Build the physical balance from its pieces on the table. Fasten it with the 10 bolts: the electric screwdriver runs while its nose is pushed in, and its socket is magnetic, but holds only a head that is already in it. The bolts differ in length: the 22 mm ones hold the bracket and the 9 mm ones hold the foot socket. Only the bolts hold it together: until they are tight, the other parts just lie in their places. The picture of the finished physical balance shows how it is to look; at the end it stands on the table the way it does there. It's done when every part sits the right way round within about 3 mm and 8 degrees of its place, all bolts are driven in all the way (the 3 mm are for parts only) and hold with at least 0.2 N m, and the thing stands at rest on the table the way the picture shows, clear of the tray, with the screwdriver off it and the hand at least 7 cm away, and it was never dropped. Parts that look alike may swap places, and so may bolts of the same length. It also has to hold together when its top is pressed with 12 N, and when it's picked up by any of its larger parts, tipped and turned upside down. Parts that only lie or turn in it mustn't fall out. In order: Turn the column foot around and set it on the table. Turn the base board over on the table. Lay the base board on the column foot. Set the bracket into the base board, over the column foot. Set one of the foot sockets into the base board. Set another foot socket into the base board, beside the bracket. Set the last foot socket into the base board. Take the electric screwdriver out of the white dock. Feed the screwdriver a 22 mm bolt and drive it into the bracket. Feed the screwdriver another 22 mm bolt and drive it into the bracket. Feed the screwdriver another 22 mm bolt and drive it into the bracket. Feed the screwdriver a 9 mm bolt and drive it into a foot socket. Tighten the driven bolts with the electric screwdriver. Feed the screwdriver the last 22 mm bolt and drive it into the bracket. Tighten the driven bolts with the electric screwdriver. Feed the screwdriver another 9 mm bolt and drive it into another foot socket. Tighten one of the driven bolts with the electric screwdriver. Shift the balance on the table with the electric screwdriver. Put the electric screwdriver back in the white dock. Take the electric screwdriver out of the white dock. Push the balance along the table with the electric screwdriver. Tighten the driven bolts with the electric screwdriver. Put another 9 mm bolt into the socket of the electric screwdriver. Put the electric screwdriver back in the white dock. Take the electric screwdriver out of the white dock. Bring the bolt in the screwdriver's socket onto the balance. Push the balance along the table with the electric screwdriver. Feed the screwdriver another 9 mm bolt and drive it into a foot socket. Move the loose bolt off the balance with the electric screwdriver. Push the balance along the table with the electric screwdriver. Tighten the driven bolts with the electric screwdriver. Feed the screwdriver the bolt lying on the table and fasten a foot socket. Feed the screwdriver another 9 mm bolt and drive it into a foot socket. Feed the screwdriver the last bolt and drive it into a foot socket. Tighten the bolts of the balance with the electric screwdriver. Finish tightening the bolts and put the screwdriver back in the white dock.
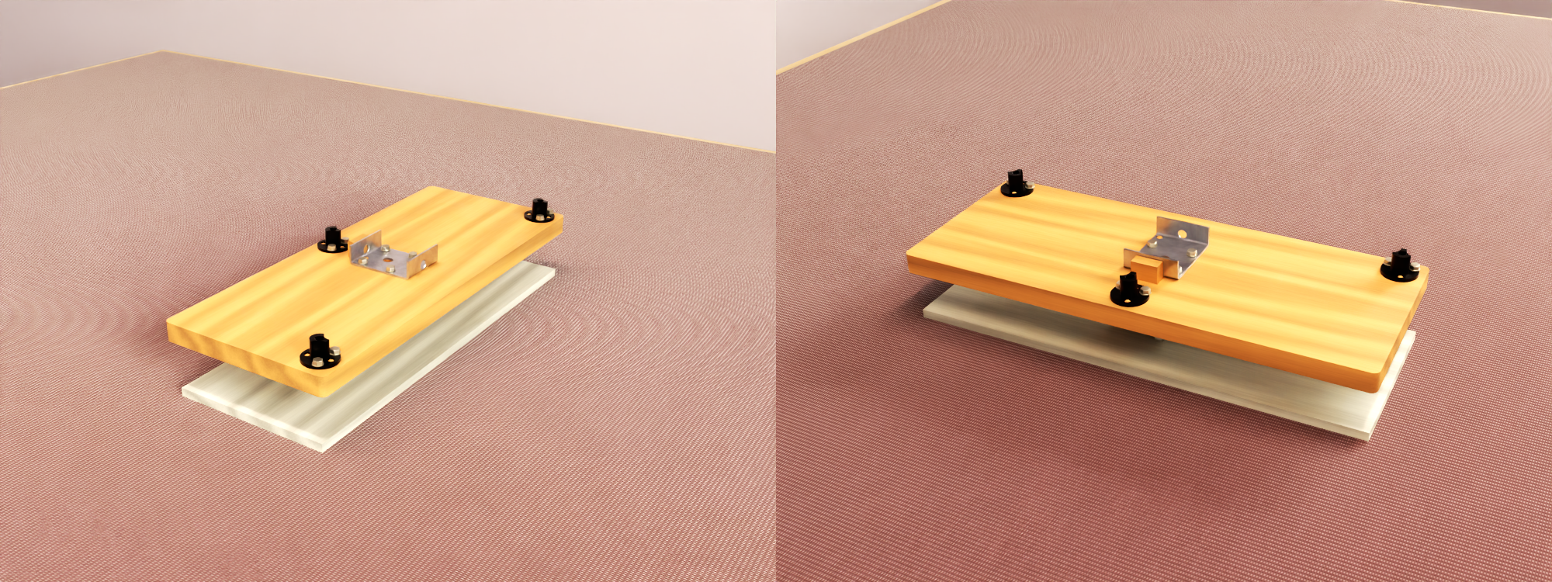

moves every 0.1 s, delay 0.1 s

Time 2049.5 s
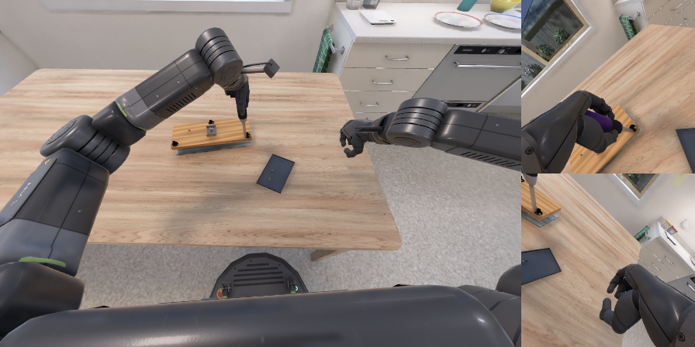C558 R562606339499600500493500600002t518534607i518560608m507543574r490540566l479539560e628546270 L483592370500600503495503400021t517472623i523438625m505434625r490456556l478458550e416567306 E497553

hold
L499510498
Lt501473490m500516494
L499506498t501475491i498512496m500515494
